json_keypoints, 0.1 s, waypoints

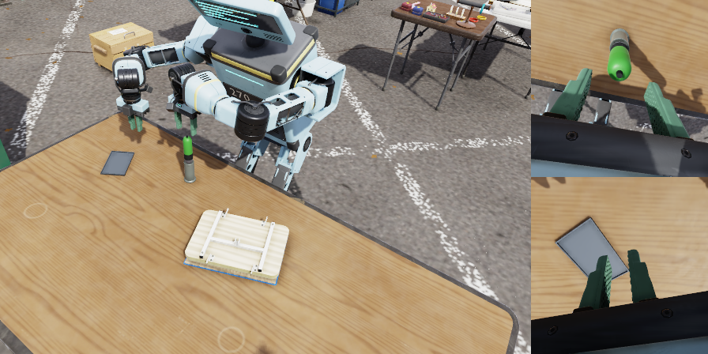R 401 -331 165, 0 0 -100, -26 97 0, 20. L 362 -98 244, 0 1 -100, 2 -100 -1, 60. Base. Camera 1232 803 1094, -64 -40 -65, -58 81 7
{"right": {"points": [400.8, -331.7, 284.8, 406.2, -350.8, 164.8, 395.9, -312.2, 164.8]}, "left": {"points": [361.7, -98.5, 364.0, 362.5, -137.6, 243.7, 361.2, -57.8, 244.3]}, "base": [0.0, 0.0, 0.000]}

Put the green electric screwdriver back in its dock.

{"done": true}
